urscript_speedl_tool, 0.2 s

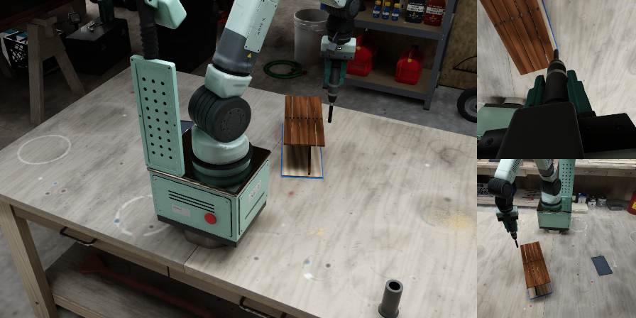R 276 682 1355, 0 100 1, 98 1 -20, 31. Camera 1003, -1 58 81, 100 1 0

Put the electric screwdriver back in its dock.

speedl(in_tool([-0.221, 0.087, -0.005, 0.00, -0.02, 0.25]), a=5)
rq_move(198)
